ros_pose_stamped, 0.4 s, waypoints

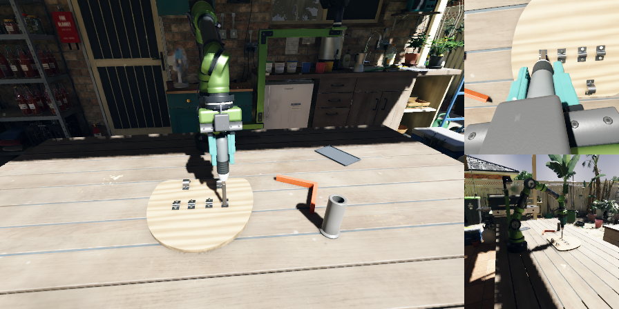R 445 34 168, 17 2 -99, 9 -100 0, 32. Camera 906 29 422, -88 5 -47, 7 100 -2
pose: {position: {x: 0.4451, y: 0.0336, z: 0.1680}, orientation: {x: -0.995, y: -0.043, z: -0.085, w: 0.004}}
gripper: {position: 0.0319}

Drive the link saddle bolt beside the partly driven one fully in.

pose: {position: {x: 0.4447, y: 0.0338, z: 0.1670}, orientation: {x: -0.996, y: -0.043, z: -0.083, w: 0.005}}
gripper: {position: 0.0004}
